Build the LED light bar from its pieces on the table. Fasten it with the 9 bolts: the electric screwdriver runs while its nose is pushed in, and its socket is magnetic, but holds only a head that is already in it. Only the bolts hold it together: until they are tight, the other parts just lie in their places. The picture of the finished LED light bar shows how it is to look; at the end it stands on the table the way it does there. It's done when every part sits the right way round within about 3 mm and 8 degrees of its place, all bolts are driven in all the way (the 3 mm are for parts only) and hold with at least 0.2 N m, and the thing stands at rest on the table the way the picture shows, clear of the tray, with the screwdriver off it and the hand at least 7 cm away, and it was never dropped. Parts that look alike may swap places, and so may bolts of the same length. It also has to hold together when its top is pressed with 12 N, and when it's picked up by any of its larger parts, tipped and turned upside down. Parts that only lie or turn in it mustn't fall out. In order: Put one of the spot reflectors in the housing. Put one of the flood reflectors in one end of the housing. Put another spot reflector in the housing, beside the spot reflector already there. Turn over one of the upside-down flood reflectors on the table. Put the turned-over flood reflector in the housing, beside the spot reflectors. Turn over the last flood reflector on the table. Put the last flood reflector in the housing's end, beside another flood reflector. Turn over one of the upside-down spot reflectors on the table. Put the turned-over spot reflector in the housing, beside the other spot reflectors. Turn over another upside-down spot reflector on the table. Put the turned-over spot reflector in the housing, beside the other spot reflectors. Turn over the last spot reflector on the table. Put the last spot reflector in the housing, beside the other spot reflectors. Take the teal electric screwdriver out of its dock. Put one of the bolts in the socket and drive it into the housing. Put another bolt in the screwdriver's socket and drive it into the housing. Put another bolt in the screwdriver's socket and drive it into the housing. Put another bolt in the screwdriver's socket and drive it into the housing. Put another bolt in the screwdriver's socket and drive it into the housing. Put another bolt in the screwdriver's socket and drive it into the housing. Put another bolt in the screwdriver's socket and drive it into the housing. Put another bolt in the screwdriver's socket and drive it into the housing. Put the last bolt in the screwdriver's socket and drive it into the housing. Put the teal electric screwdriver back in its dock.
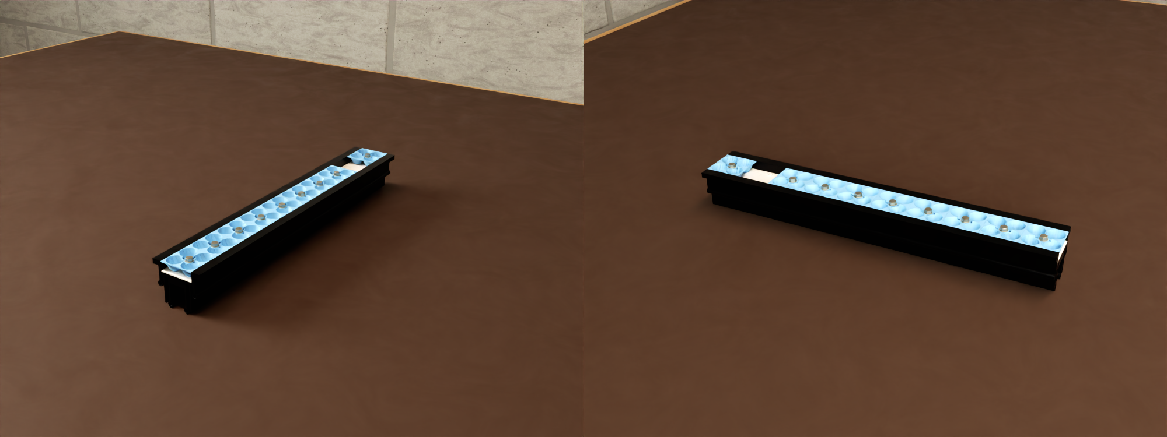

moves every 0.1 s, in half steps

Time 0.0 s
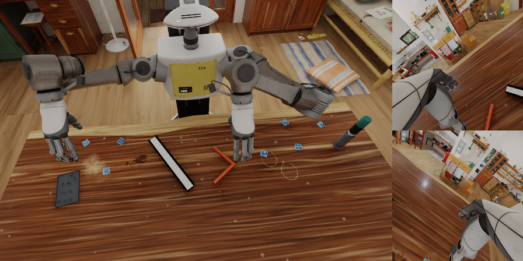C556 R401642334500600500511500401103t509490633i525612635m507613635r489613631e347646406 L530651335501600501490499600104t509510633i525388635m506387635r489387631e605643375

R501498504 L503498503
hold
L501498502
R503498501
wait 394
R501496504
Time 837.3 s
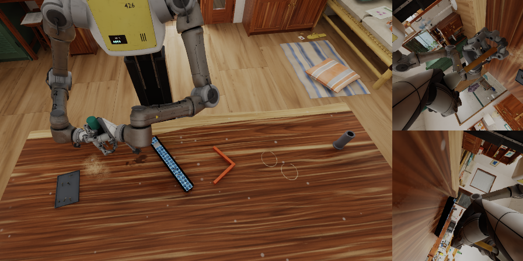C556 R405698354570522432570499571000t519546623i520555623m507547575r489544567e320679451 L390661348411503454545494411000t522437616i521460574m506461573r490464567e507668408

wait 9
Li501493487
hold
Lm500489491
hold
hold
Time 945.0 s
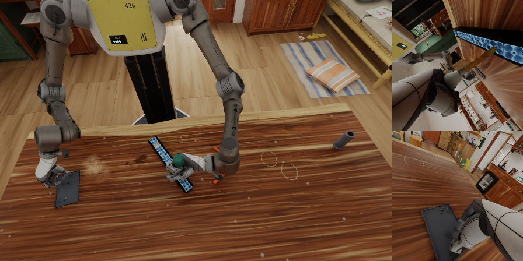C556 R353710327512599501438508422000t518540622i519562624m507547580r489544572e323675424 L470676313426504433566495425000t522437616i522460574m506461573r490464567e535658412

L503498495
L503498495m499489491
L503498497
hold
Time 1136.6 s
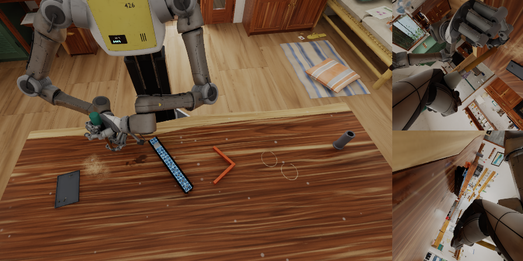C556 R404697355488523403599499487000t519546622i520556623m507548572r489546564e306665430 L393659348423496436564490424000t522436616i522459573m506461573r490463566e507677420

Lm500490492
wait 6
Lr500492493
hold
hold
Lr499492493
hold
hold
hold
hold
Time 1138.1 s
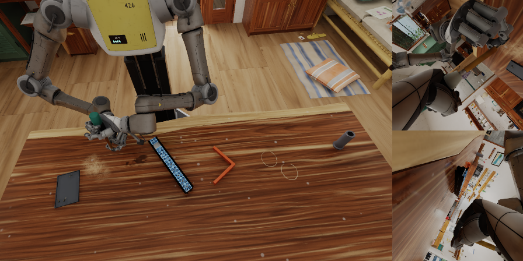C556 R404697355488523403599499487000t519546622i520556623m507548572r489546564e306665430 L393659348423496436564490424000t522436616i522459573m506460573r490463566e507677420

hold
hold
hold
hold
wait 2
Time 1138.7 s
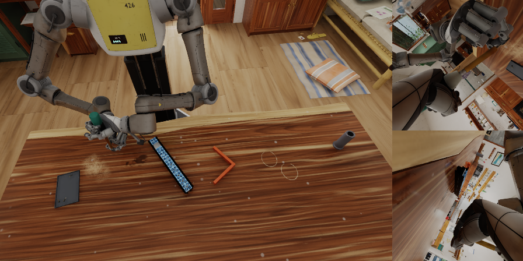C556 R404697355488523403599499487000t519546622i520556623m507548572r489546564e306665430 L393659348423496436564490424000t522436616i522459573m506460573r490463566e507677420

hold
Lm501490491
hold
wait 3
Lm500490492
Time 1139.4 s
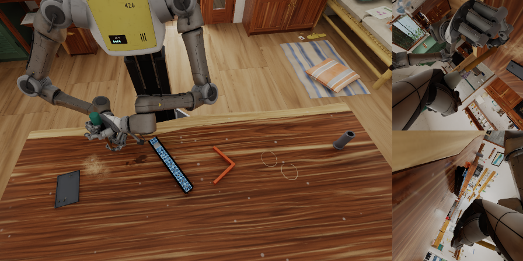C556 R404697355488523403599499487000t519546622i520556623m507548572r489546564e306665430 L393659348423496436564490424000t522436616i522459573m507461573r490463566e507677420

hold
hold
Lm499490491
hold
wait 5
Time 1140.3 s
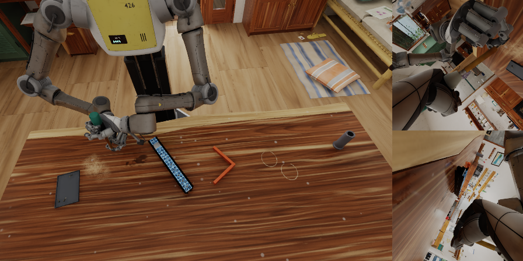C556 R404697355488523403599499487000t519546622i520556623m507548572r489546564e306665430 L393659348423496436564490424000t522436616i522459573m506461573r490463566e507677420

Lm500490492r499492494
hold
hold
hold
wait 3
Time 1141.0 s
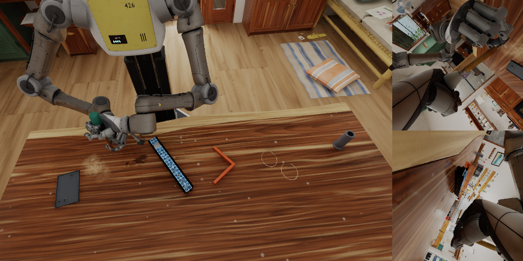C556 R404697355488523403599499487000t519546622i520556623m507548572r489546564e306665430 L393659348423496436564490424000t522436616i522459573m506460573r490463566e507677420

hold
hold
Lr500492493
Lm500490491
hold
Lr499492493
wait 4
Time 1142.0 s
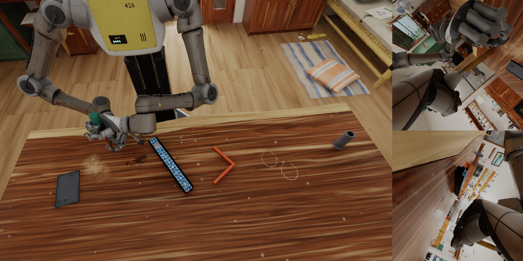C556 R404697355488523403599499487000t519546622i520556623m507548572r489546564e306665430 L393659348423496436564490424000t522436616i522459573m506460573r490463566e507677420

hold
hold
hold
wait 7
Lr499492492
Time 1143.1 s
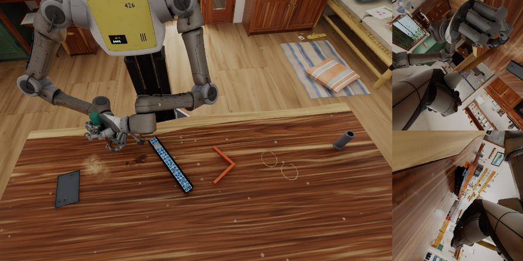C556 R404697355488523403599499487000t519546622i520556623m507548572r489546564e306665430 L393659348423496436564490424000t522436616i522459573m506460573r490463566e507677420

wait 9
Lr500492493
hold
hold
hold
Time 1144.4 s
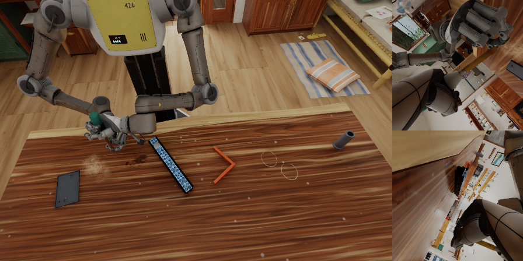C556 R404697355488523403599499487000t519546622i520556623m507548572r489546564e306665430 L393659348423496436564490424000t522436616i522459573m506461573r490463566e507677420

Lr499492493
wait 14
Lm500490492
hold
hold
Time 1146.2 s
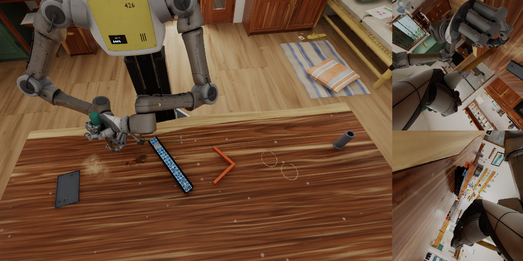C556 R404697355488523403599499487000t519546622i520556623m507548572r489546564e306665430 L393659348423496436564490424000t522436616i522459573m506460573r490463566e507677420

hold
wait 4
Lr499492494
hold
hold
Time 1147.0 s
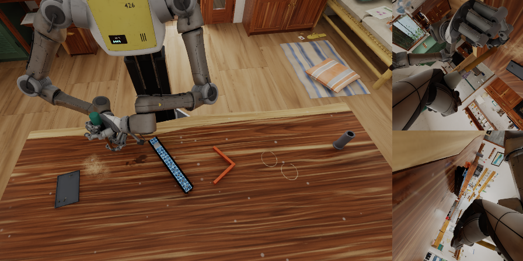C556 R404697355488523403599499487000t519546622i520556623m507548572r489546564e306665430 L393659348423496436564490424000t522436616i522459573m506460573r490463566e507677420

Li501494488
Lr499492493
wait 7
Lm500490491
hold
hold
hold
hold
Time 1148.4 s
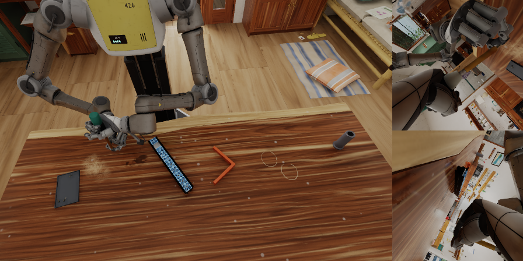C556 R404697355488523403599499487000t519546622i520556623m507548572r489546564e306665430 L393659348423496436564490424000t522436616i522459573m506460573r490463566e507677420

Lr500492493
Li500494489
hold
hold
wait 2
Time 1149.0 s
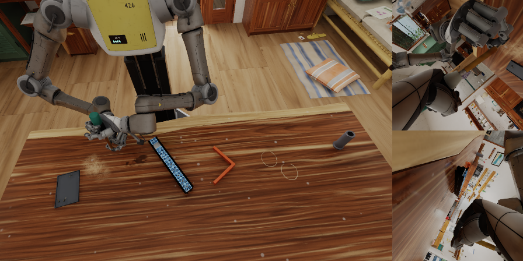C556 R404697355488523403599499487000t519546622i520556623m507548572r489546564e306665430 L393659348423496436564490424000t522436616i522459573m506460573r490463566e507677420

Lr499492493
hold
hold
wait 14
L505494496504500499500
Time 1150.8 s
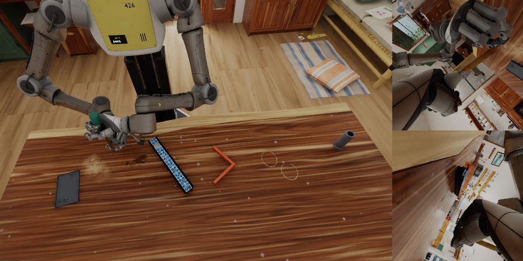C556 R404697355488523403599499487000t519546622i520556623m507548572r489546564e306665430 L393659348423496436564490424000t522436616i522459573m506460573r490463566e507677420

L508490487508500498500
L523488474511500496500
L540488460511498496500
R502500506t500502499r500499500 L558492452510498497500
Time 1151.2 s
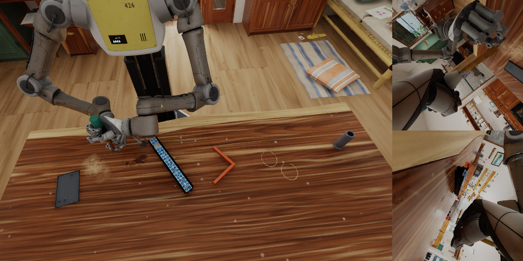C556 R404697355488523403599499487000t519546622i520556623m507548572r489546564e306665430 L396657343423500436564494423000t522436616i522459573m506460573r490463566e510674417

R503502510t500501500i500499500m500500502r500499503 L572496448506500498500
R497506511504502499500t499496500i499503501m500497505r500499506 L579504452
R490508507510506499500t499494500i499506501m500498505r500499506 L580506460
R479506500518510498500m500499504r500499505 L584508480
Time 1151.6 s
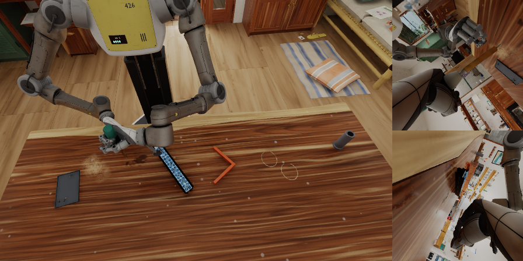C556 R403699356486526404599498485000t518543622i519559624m507546576r489544569e306665431 L414658332423503436564496423000t522436616i522459573m506460573r490463566e517670414

R469504489527512498500m500500503 L587510502
R463502482532514496500i500501500m500500502 L591514517
R459504477534516494500m500501502 L593514523
R457504476534516494500 L594512525e553496542
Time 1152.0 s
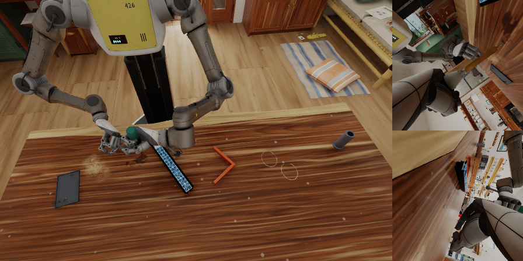C556 R397701354480544412597500477000t518540622i519562624m507546579r489543571e303662429 L430661333424503436564496424000t522436616i522459573m506460573r490463566e527670422

R459502475534516494500 L592510525
R459502477533516492500e480460462 L581514525
R459502475532518490500 L568520523r499492492
R457502476532518490500 L545528515
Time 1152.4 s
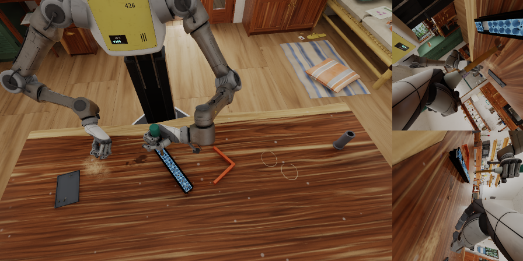C556 R387703349474565428594501466000t518540622i519562624m507547580r489543572e298654423 L448664338424503435564496424000t522436616i522459573m506460573r490463566e536669431

R457502478532516490500 L521534508
R457500478532516488500 L507530502
R457500478530516488500 L501520502m499490492r499492493e497500499
R455500478529518487500 L501510502
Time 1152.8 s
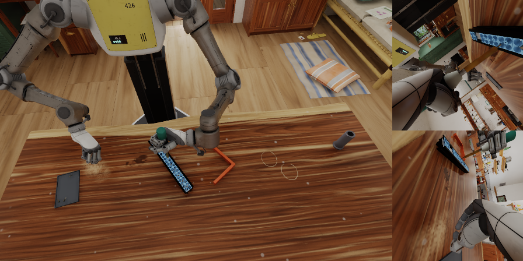C556 R378705345472581449590502456000t518540622i519562624m507547580r489543572e293644418 L453670339423503436564496423000t522436616i522459573m506461572r490463566e535671433

R455500477531518486500
R455500477531518484500
R454502475529516485500
R455506477528516483500 Lm500490492
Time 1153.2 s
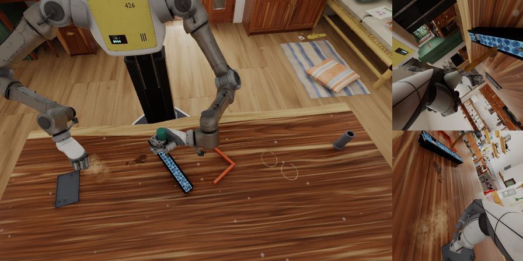C556 R368706340477594474583505444000t518540622i519562624m507547580r489543572e289633414 L453671339423503436564496423000t522436616i521459573m505460573r490463566e535670433

R455506477528518483500
R457506476527518481500
R457508476527518481500
R457510478526516481500
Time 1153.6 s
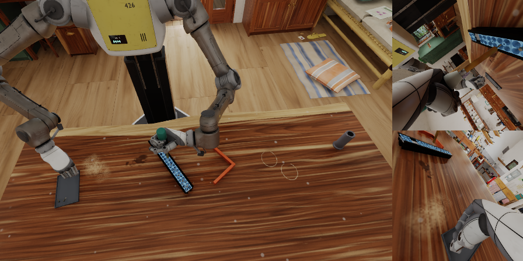C556 R359709336489599496576506435000t518540622i519562624m507547580r489543572e287624410 L453671339423503436564496423000t522436616i521459573m506460573r490463566e536670433

R458508480524516482500
R465504484518514484500
R477500488511510488500 Lm500490492
R490500495506506494500
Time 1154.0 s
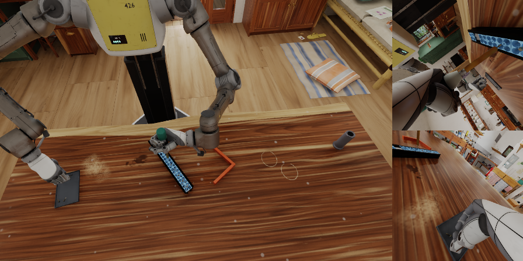C556 R352710332501600510570507429000t518540622i519562624m507547580r489543572e287618406 L453671339423503436564496423000t522436616i521459573m506460573r490463566e536670433

Lr500492493
hold
hold
hold
hold
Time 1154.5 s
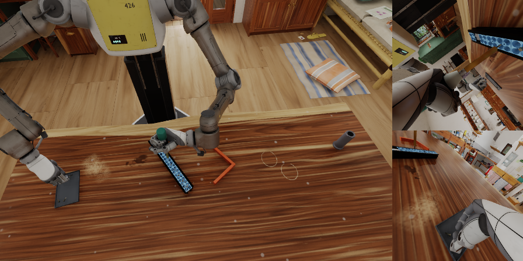C556 R352711332502599511569507428000t518540622i519562624m507547580r489543572e287618406 L453671339423503436564496423000t522436616i521459573m506460573r490463566e536670433

hold
hold
hold
Lr499492493
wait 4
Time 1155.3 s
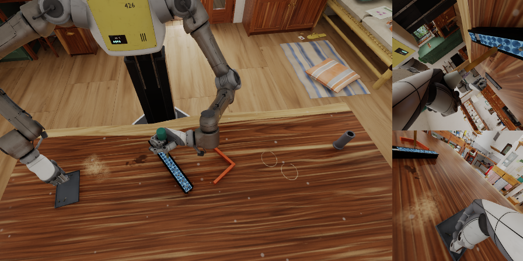C556 R352711332502599511569507428000t518540622i519562624m507547580r489543572e287618406 L453671339423503436564496423000t522436616i522459573m506461572r490463566e535670433

Lm501490491
hold
hold
hold
Lm500490492
Li501494489
hold
hold
Lm499490492
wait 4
Lr499492494
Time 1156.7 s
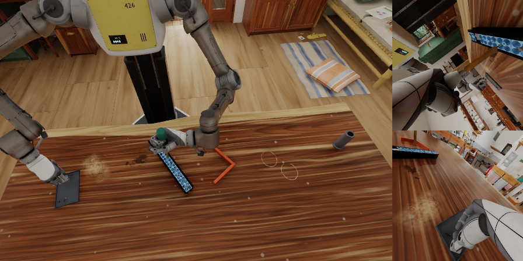C556 R352711332502599511569507428000t518540622i519562624m507547580r489543572e287618406 L453671339423503436564496423000t522436616i522459573m506460573r490463566e536670433

hold
hold
hold
hold
Li500494489m500490491
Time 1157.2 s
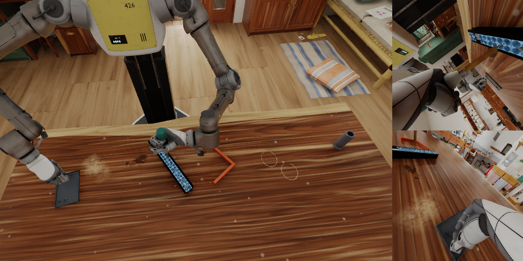C556 R352711332502599511569507428000t518540622i519562624m507547580r489543572e287618406 L453671339423503436564496423000t522436616i522459573m506460573r490463566e536670433

Lr499492493
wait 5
Lr500492493
hold
hold
hold
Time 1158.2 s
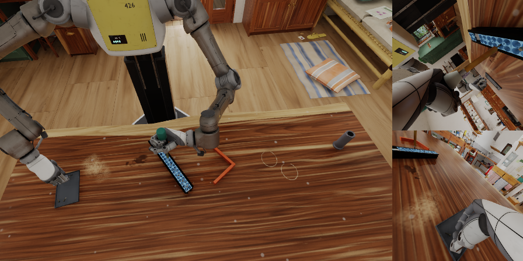C556 R352711332502599511569507428000t518540622i519562624m507547580r489543572e287618406 L453671339423503436564496423000t522436616i522459573m506460573r490463566e536670433

hold
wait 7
Lr499492493
hold
L499498503
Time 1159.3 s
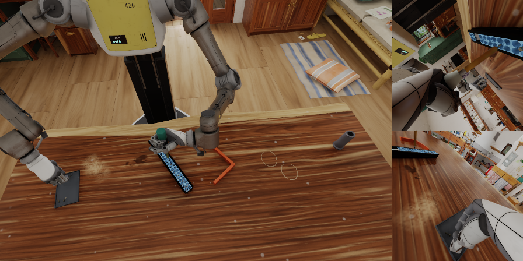C556 R352711332502599511569507428000t518540622i519562624m507547580r489543572e287618406 L453671339423503436564496423000t522436616i522459573m506460573r490463566e536670433

L496504499
L493508498
L496506499
L499504503
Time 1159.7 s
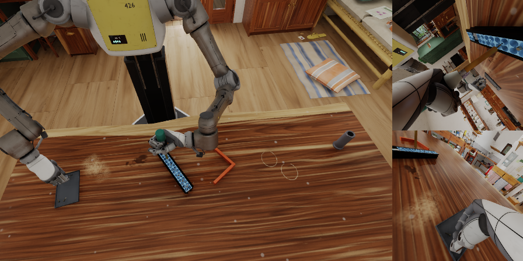C556 R352711332502599511569507428000t518540622i519562624m507547580r489543572e287618406 L452673338423503436564496423000t522436616i522459573m506460573r490463566e534671432

hold
hold
L501498504
L501500504
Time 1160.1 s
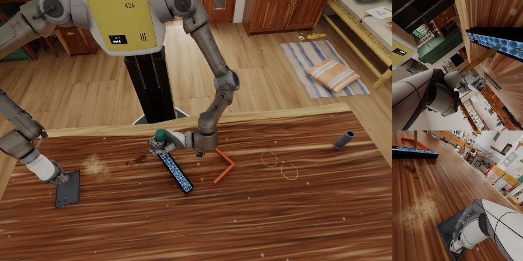C556 R352711332502599511569507428000t518540622i519562624m507547580r489543572e287618406 L452673338423503436564496423000t522436616i522459573m506460573r490463566e534671433

hold
L499500503
hold
L501502502m501490492r499493492
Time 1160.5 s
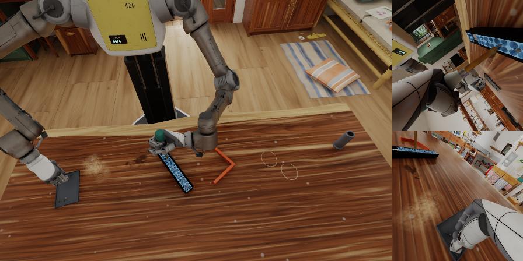C556 R352711332502599511569507428000t518540622i519562624m507547580r489543572e287618406 L451674338423503436564496423000t522436616i521459573m506460573r490463566e534671433

hold
L503502503
L503502503
Lm500490492
hold
hold
hold
Lr500492493
hold
hold
Lm499490492
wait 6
Lm500490492
hold
Lr499492494
hold
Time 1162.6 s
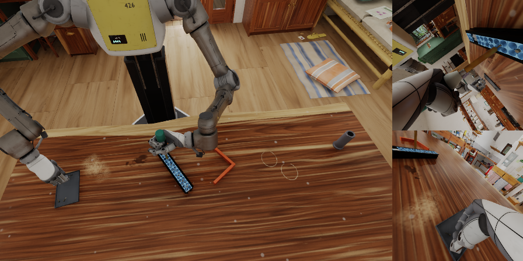C556 R352711332502599511569507428000t518540622i519562624m507547580r489543572e287618406 L451674338423504436564496423000t522436616i521459573m506460573r490463566e534671432

Li501494489
hold
hold
Lr499492493
Lm501490491
hold
hold
hold
hold
hold
Lm500490492
hold
hold
Lr500492493
hold
hold
Lm499490491
hold
hold
hold
hold
Li500493489r499492493
hold
Lm500490492
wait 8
Lm501490491
hold
hold
hold
hold
L503500501
L503496501m500490492
L503494501i501494489
L503494501
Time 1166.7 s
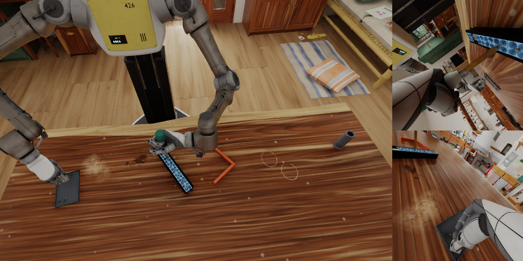C556 R352711332502599511569507428000t518540622i519562624m507547580r489543572e287618406 L452673338423503436564496423000t522436616i522459573m506460573r490463566e534671432

hold
L501498504
L499500504
hold
L499500503m499490492
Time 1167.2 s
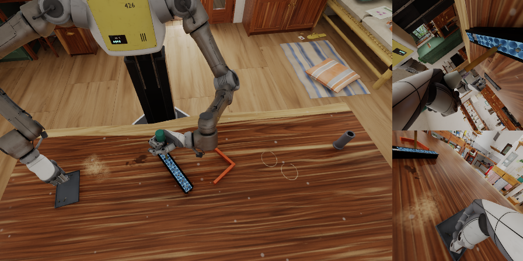C556 R352711332502599511569507428000t518540622i519562624m507547580r489543572e287618406 L451674338423503436564496423000t522436616i522459573m506460573r490463566e534671433

L501502502
hold
L503500503
hold
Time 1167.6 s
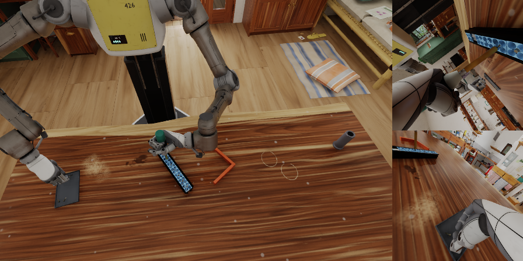C556 R352711332502599511569507428000t518540622i519562624m507547580r489543572e287618406 L451674338423503436564496423000t522436616i522459573m506460573r490463566e534671433

hold
hold
Lm500490491
hold
hold
hold
hold
hold
hold
hold
Li500493489
hold
hold
hold
hold
hold
Lm500490492
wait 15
Lr500492493
Li501494489
hold
hold
hold
Lr499492493
hold
hold
hold
Lm500490491
hold
hold
hold
hold
hold
Li500493489
hold
hold
hold
hold
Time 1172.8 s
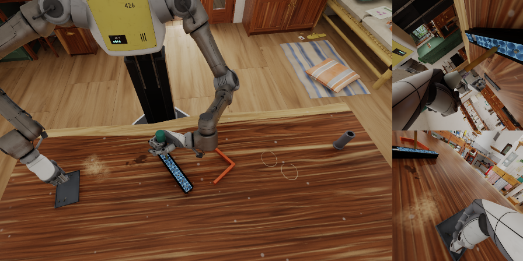C556 R352711332502599511569507428000t518540622i519562624m507547580r489543572e287618406 L451674338423503436564496423000t522436616i521459573m506460572r490463566e534672433

L503498501
L504502499
L504504499
L502502499
